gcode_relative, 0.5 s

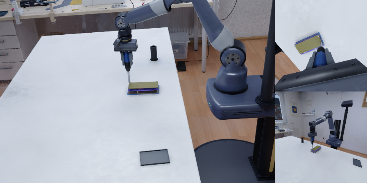R 561 -122 158, 0 0 -100, 99 -16 0, 28. Base. Camera 447 1427 900, 4 -86 -51, -100 0 -8

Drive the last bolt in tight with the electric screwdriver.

G91 G1 X0.1 Y0.3 Z-3.1 A0.0 B0.0 C0.0 S0.0
